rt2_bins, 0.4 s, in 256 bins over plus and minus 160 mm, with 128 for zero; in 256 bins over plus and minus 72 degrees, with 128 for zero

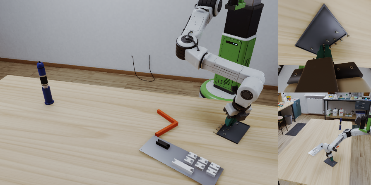R 654 403 31, -14 -27 -95, 88 -47 0, 6. Base. Camera 1517 776 721, -56 -64 -53, -75 66 0

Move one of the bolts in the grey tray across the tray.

0 135 136 133 129 127 139 246 128 128 128
